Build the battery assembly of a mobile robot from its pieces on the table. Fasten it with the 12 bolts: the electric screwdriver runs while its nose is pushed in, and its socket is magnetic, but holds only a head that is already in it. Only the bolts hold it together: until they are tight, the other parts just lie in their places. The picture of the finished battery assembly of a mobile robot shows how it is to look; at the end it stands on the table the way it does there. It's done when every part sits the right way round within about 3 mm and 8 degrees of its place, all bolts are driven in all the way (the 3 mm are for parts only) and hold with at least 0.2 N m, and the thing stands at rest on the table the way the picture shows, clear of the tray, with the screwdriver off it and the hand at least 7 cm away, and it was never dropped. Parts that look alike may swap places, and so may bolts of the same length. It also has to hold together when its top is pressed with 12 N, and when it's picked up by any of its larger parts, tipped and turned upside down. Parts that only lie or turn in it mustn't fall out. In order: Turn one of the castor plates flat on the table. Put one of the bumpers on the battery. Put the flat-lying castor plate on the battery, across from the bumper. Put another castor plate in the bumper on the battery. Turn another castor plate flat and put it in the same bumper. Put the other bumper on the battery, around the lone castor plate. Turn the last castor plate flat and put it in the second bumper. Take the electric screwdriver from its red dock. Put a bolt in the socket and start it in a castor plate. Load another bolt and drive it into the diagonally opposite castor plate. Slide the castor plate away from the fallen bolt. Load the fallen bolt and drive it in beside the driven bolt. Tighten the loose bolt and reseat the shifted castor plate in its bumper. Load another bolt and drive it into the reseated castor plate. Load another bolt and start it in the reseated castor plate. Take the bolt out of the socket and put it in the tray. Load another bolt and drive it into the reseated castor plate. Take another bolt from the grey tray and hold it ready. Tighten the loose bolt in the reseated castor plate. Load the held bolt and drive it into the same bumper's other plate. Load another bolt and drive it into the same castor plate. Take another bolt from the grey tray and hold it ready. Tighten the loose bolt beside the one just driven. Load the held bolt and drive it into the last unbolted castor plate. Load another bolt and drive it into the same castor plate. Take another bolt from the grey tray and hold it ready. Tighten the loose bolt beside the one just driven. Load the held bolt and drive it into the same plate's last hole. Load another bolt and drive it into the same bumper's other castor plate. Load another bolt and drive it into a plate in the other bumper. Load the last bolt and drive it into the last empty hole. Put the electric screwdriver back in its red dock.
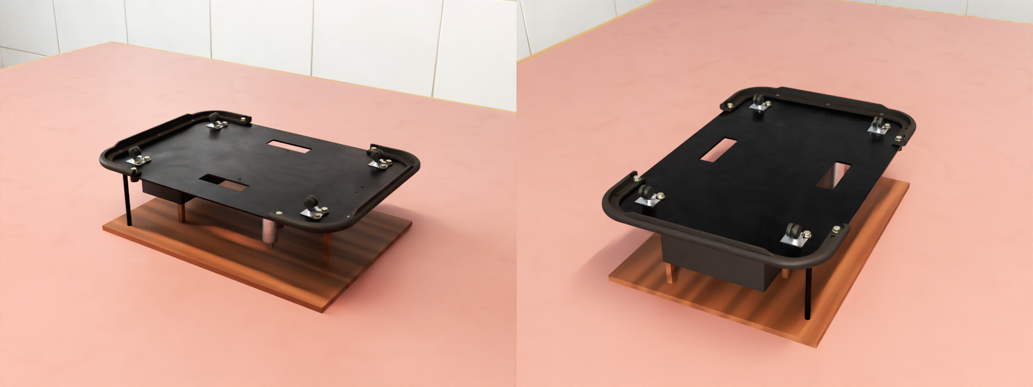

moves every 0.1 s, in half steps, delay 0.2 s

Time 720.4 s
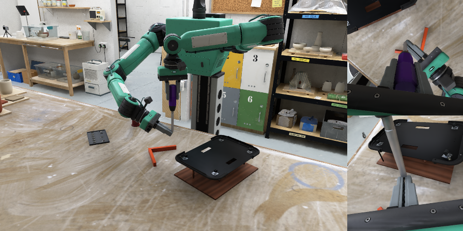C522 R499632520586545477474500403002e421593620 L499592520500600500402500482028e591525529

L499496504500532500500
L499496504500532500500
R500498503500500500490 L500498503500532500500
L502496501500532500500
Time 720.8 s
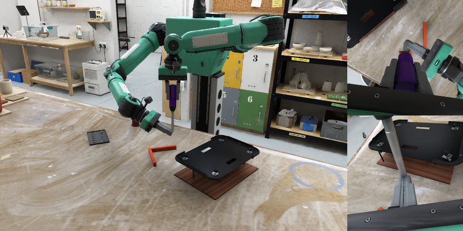C522 R499631520586545477474500403000e421593620 L499593520500600500400500506028e591525529

L502496504500532500500
R499496504500500500506 L501496506500532500500
L499496504500532500500
R499498502 L498496503500532500500
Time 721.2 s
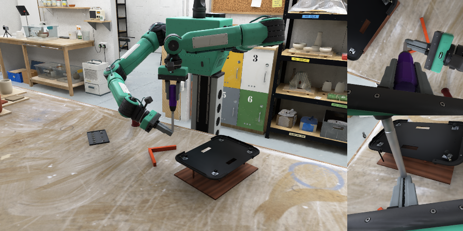C522 R499631520586546477474500403001e421593620 L500593520500600500405500530028e592526529

R499498502 L499496502500532500500
R500498503500500500490 L500496503500532500500
L502496504502532501500
L502498504500516500500
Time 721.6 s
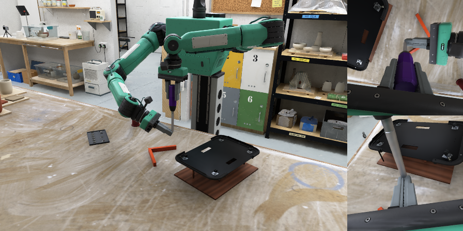C522 R499631520586546477474500403000e421593620 L499593520500600500415500552028e592527529

R499498502498500499506 L499498504500492500500
L499498504500484500500
R500496503500500500500
R500496503
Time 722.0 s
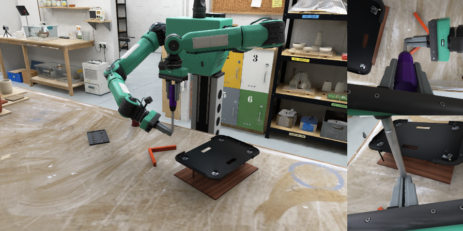C522 R499632520586545477474500403002e421593620 L500593520500600499418500557028e592528529

hold
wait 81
R500498503500500500514
R500498503500500500509
hold
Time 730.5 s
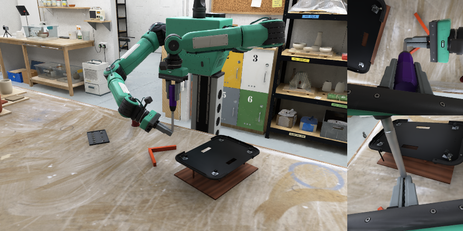C522 R499631520586546477474500403002e421593620 L500593520500600499417500555028e592528529

L499496502
R498496503 L499492502
R494496505 L500486503
R488490509 L500474503
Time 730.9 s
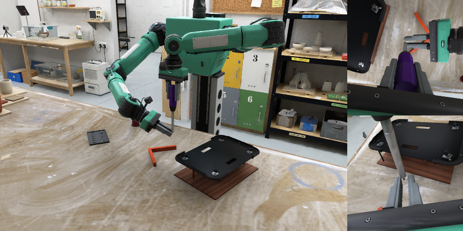C522 R499631520586546477474500403011e421593620 L500593520500600500417500555028e592528529

R480482510 L500460503e495480504
R474470511 L499450502
R473460513 L499448502
R477458511 L500454503
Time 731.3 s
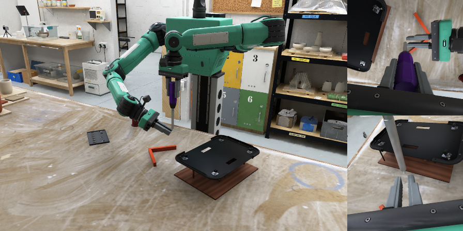C522 R497630521586546477474500403011e419592621 L500588520500600500417500555028e592525529

R482460507 L502468501
R489466504 L502480501
R492476504
R496486505
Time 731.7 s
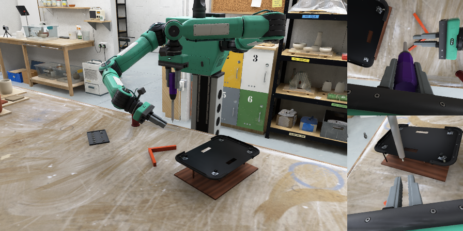C522 R492622523586546477474500403011e414588623 L500579520500600500417500555028e593522530

R499492504
hold
hold
hold
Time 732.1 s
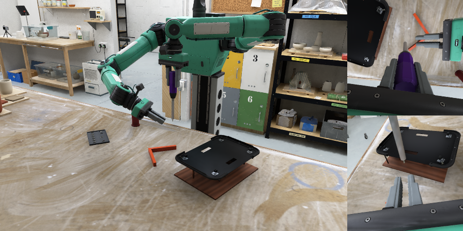C522 R491618523586546477474500403011e413586624 L500579520500600500417500555028e593521530

hold
hold
hold
hold
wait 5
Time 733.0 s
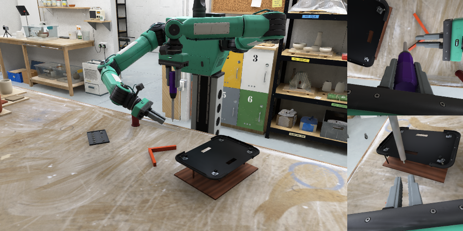C522 R491618523586546477474500403011e413586624 L500579520500600500417500555028e593521530

hold
hold
hold
hold
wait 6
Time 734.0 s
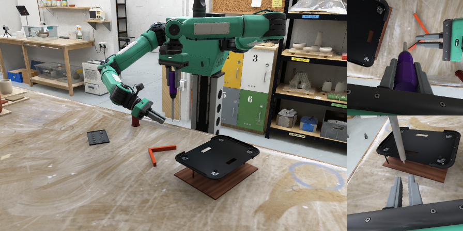C522 R491618523586546477474500403011e413586624 L500579520500600500417500555028e593521530

hold
hold
hold
hold
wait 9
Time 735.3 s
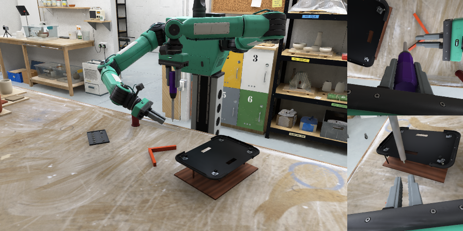C522 R491618523586546477474500403011e413586624 L500579520500600500417500555028e593521530

hold
hold
hold
hold
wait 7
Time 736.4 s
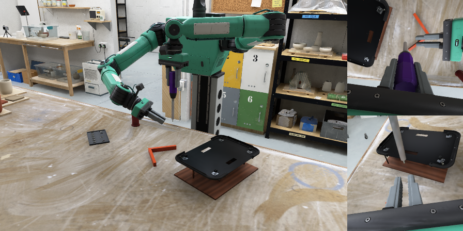C522 R491618523586546477474500403011e413586624 L500579520500600500417500555028e593521530

hold
B500501500
B500502500
R502498501 B500503500
B500504500
B500505500
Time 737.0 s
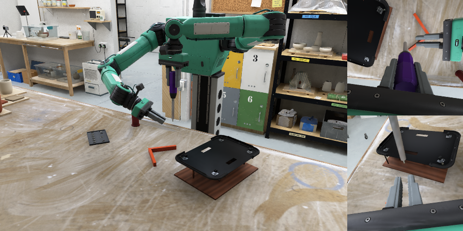C522 R491618523586546477474500403011e413586624 L500579520500600500417500555028e593521530

B500506500
B500507500
B500507500
B500507500
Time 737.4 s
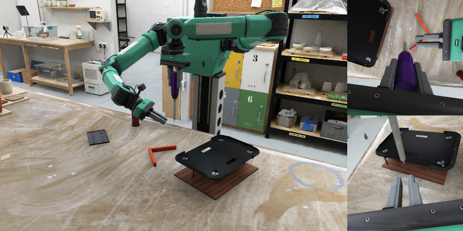C522 R493618522586546477474500403011e415586622 L502579519500600500417500555028e595521529

B500508500
B500509500
B500509500
B500510500
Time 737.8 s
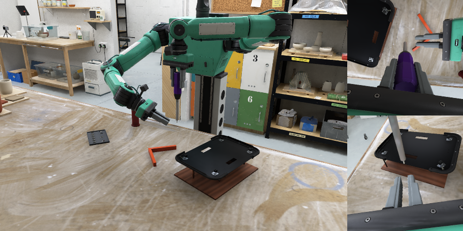C522 R496618520586546477474500403011e418586621 L505579517500600500417500555028e598521527

B500510500
B500510499
B500510500
B500511500
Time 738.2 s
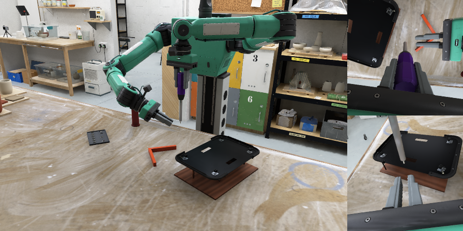C522 R499618518586546477474500403011e422586619 L508579515500600500417500555028e601521525

B500511500
B500511500
B500511500
B500511500
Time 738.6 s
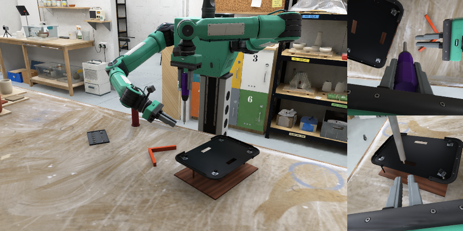C522 R503618516586546477474500403011e426586616 L512579513500600500417500555028e605521523

B500511500
B500510500
B500510499
B500510499
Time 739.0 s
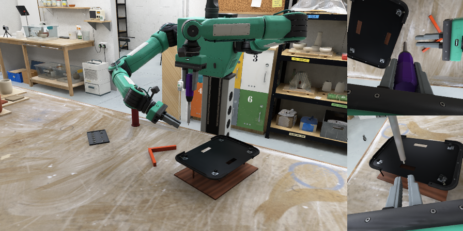C522 R507618513586546477474500403011e430586614 L516579510500600500417500555028e609521521

B500509500
B500508500
B500508500
B500508500
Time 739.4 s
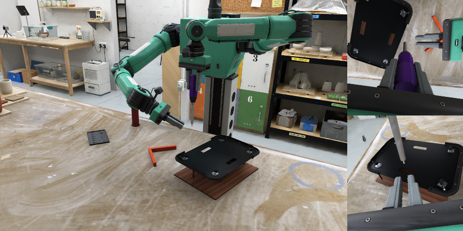C522 R511618511586546477474500403011e433586612 L520579508500600500417500555028e613521518

B500507500
B500506500
B500506500
B500505500
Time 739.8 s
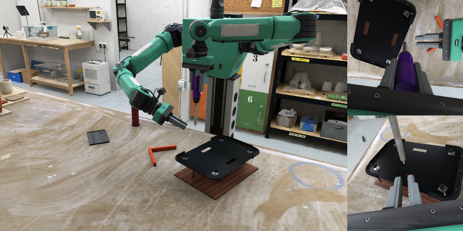C522 R514618509586546477474500403011e436586610 L523579507500600500417500555028e616521517

B500504500
B500503500
hold
B500501500
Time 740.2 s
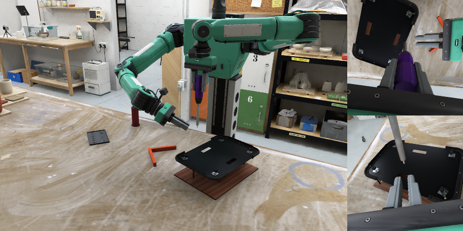C522 R516618508586546477474500403011e438586609 L525579506500600500417500555028e617521516

hold
hold
B500502500
B500503500
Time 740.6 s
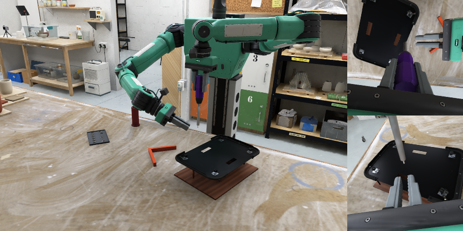C522 R516618508586546477474500403011e439586609 L525579505500600500417500555028e618521515

B500504500
B500505500
B500506500
B500506500
